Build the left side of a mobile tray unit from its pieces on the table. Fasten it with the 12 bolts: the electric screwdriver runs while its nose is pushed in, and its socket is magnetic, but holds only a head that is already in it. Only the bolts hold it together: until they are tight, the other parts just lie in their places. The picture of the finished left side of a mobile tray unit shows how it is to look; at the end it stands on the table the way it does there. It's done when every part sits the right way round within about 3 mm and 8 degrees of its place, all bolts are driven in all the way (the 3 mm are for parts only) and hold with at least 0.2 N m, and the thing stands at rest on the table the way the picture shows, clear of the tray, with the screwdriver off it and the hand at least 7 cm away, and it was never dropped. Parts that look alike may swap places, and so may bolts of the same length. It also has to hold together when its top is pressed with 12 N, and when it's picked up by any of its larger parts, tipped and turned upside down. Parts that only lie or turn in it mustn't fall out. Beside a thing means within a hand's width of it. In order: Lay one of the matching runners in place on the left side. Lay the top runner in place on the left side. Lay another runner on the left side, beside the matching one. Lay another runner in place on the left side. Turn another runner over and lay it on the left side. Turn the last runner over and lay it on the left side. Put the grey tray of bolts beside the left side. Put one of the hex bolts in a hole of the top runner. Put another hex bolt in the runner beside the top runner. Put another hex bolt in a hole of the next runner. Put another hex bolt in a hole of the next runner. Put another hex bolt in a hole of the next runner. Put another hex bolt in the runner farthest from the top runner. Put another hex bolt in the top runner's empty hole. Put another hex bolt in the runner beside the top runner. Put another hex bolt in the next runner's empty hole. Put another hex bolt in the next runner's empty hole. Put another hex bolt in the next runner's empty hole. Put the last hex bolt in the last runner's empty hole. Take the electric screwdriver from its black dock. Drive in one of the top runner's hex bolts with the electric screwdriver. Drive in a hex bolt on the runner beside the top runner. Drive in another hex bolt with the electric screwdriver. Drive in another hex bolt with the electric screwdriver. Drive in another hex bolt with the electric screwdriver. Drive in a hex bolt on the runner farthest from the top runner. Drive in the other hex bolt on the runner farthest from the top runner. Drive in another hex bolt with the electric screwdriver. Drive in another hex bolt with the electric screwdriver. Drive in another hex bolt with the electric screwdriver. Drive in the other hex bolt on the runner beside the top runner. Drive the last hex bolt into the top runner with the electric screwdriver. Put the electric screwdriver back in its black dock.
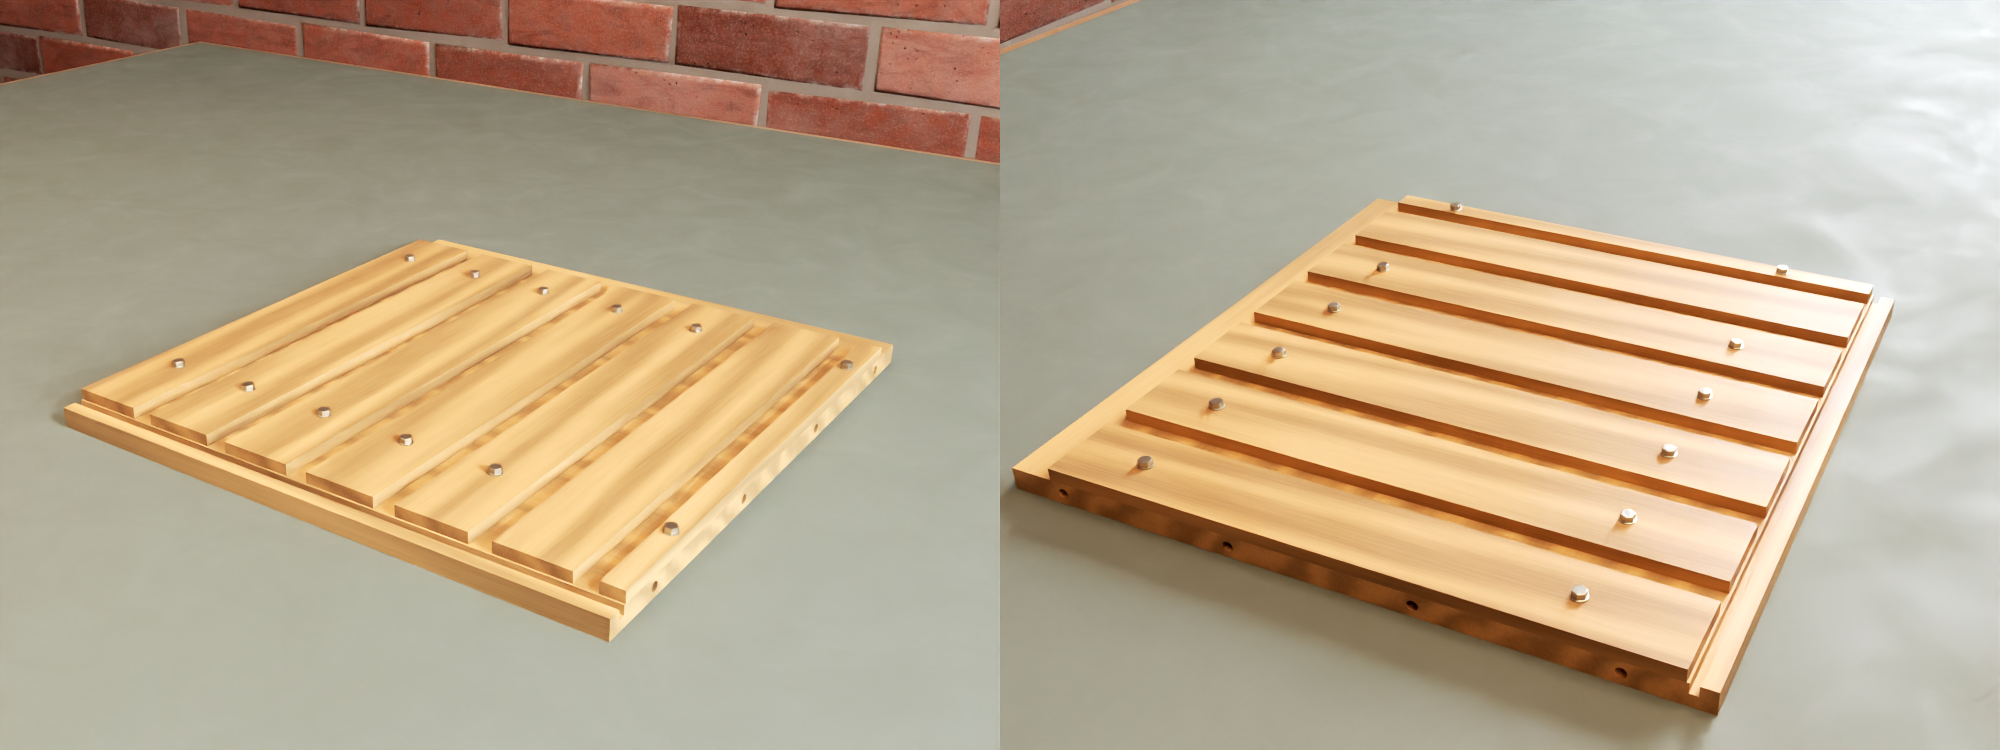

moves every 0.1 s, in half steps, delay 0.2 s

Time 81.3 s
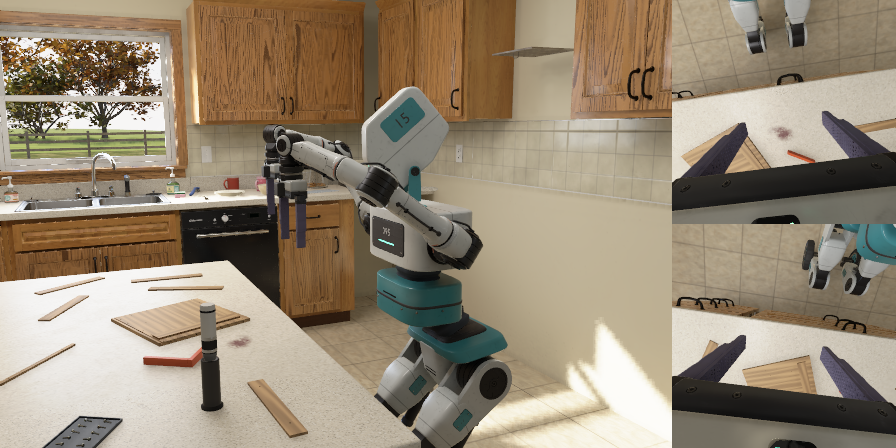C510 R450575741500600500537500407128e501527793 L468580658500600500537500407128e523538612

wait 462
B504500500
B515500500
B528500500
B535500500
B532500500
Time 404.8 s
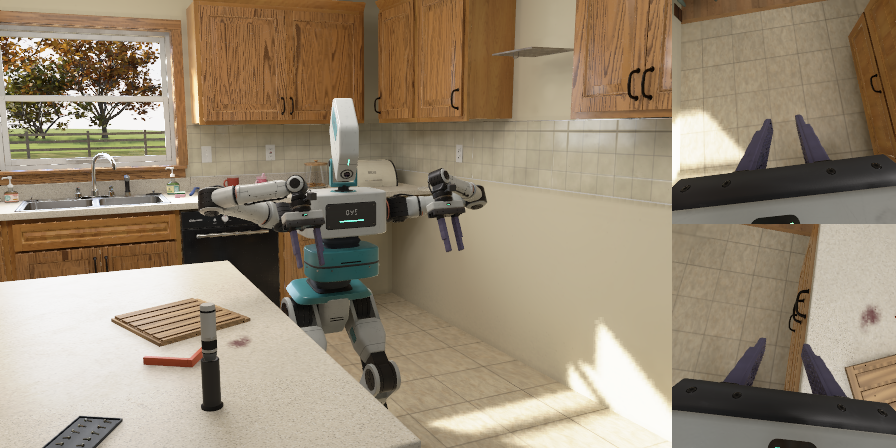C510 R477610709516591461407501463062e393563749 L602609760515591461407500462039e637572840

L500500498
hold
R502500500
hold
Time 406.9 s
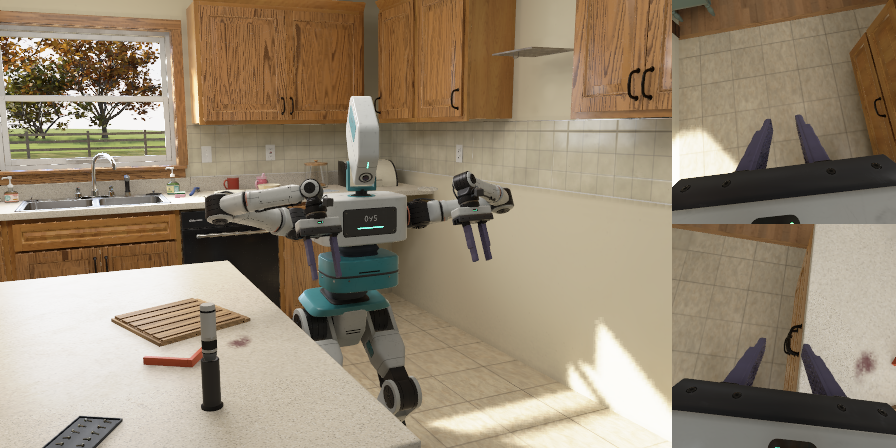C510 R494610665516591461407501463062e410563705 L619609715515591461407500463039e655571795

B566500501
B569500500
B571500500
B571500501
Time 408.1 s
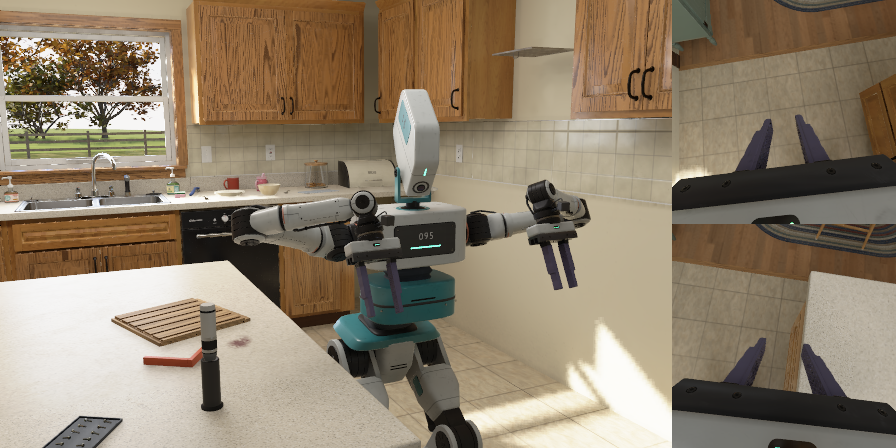C510 R529610579516591461407501463062e445563618 L654609628515591461407500463039e689571710

B560500500
B556500500
B552500501
B548500501
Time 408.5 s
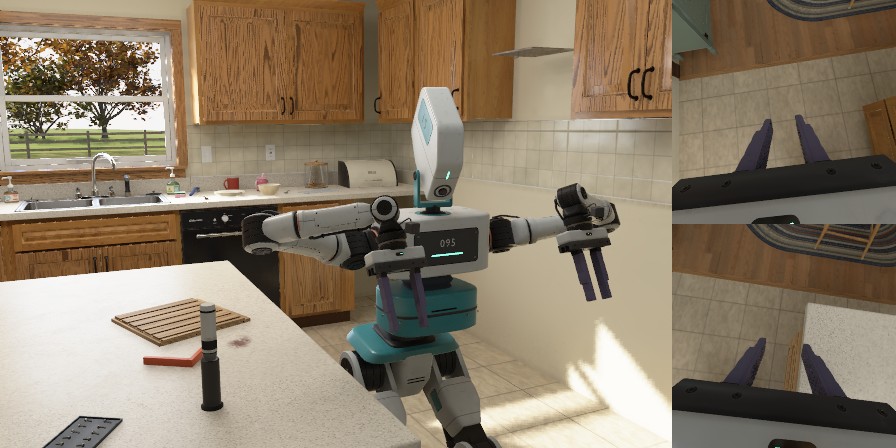C510 R539610553516591462407501463062e455563593 L664609603515591461407500463039e699571684

B544500500
B539500500
B534500500
B529500500
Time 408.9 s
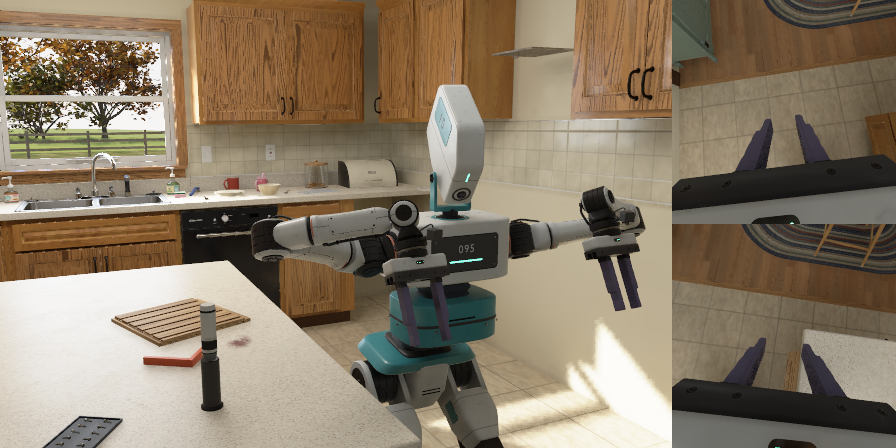C510 R546610535516591462407501463062e463563574 L671609585515591461407500463039e706571666

B524500500
B518500500
B513500500
B507500500
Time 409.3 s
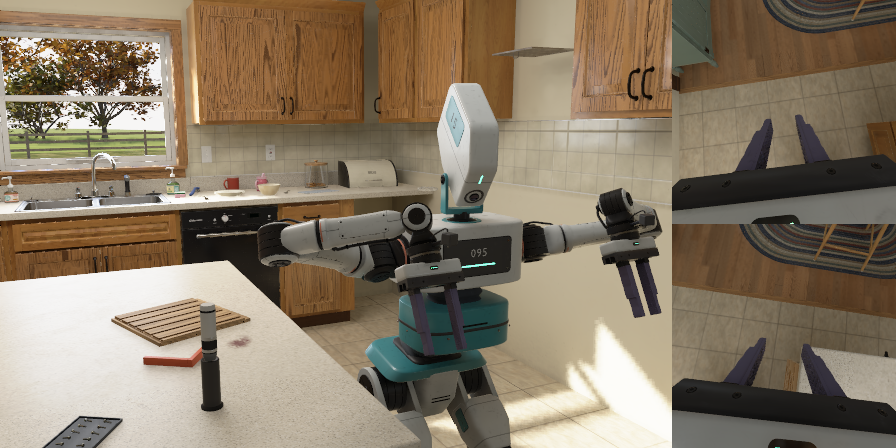C510 R551610525516591462407501463062e467563564 L675609575515591461407500463039e711571656

B502500497
R488498503500502500500 L493498493500502500500 B500500484
R469500508500508500500 L481500476500508500500 B500500466
R451502510500512500500 L467500460500512500500 B500500451
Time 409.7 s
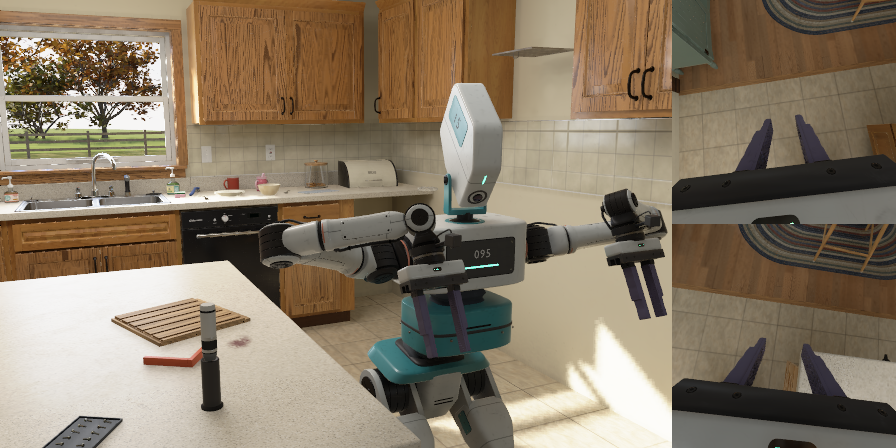C510 R548610524515591461406501465062e465563565 L674609571514591461406499465039e711571651

R447500514500512500500 L463500458500512500500 B500500443
R459500515500510500500 L470500471500510500500 B500500442
R481500508 L486500487 B500500448
R506500497500498502500 L504500504498498500500 B500500461
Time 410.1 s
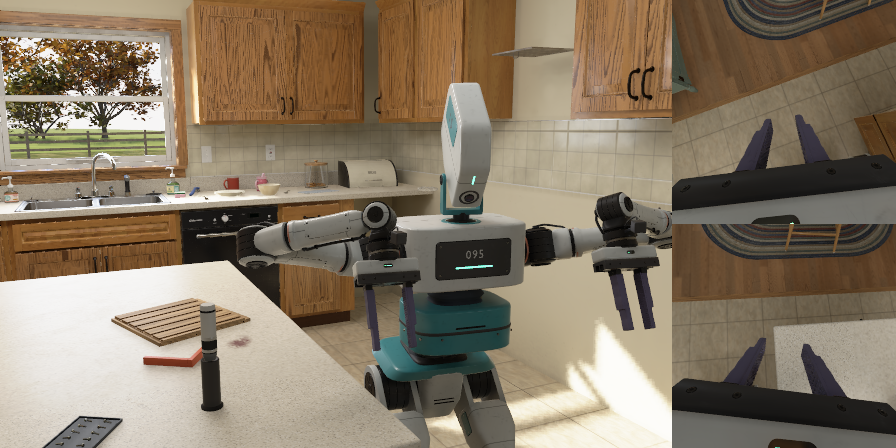C510 R518610534505591458401501490062e448569591 L652609548504591459401500489039e707569619

R529500487500492502500 L524500517498492500500 B500500478
R544500477500490500500 L541500527498490500500
R548500476500488500500 L544500531500488500500
R538500481500490500500 L531500527500490500500
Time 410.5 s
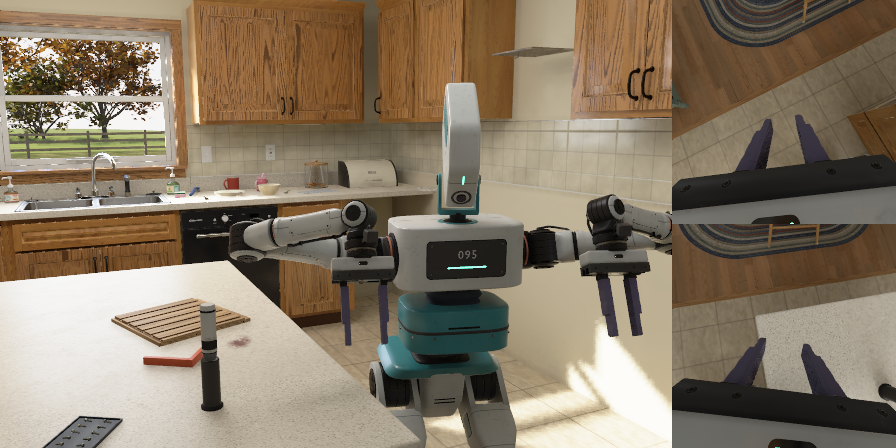C510 R514610536504591458400501493062e446566597 L648609545503591458400500493039e707570613

R519500490 L516498514
R506500497
hold
hold
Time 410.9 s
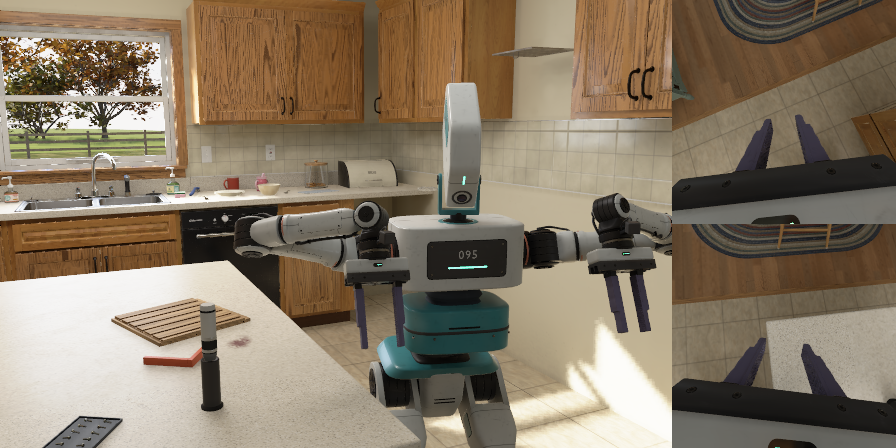C510 R520610533505591458401501489062e449564592 L653609549504591458401500488039e709572618

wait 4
R496500498
R483498494
R466494488498502500500
R441488479
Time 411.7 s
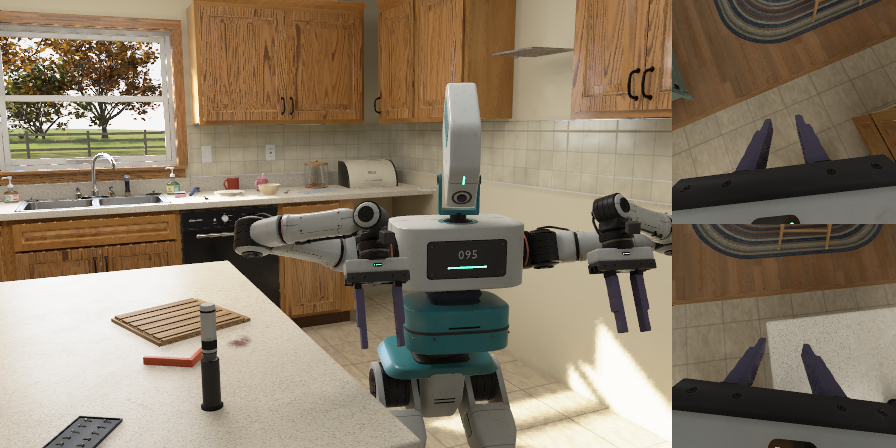C510 R519610533506591458401501488062e448564593 L653609549505591458401500488039e709572618

R420484471496502500500
R410482468496504500500
R405482467496504500500
R405482465496504500500
